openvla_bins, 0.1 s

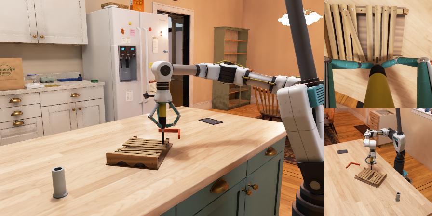R 5 112 1186, 0 97 23, 68 -17 71, 20, tips 0 -17 166, 15 7 166, -14 7 165. Base. Camera 446, -1 -98 -20

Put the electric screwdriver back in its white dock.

129 128 127 134 127 132 8 128 128 128 128 128 128 128 128 128 128 128 128
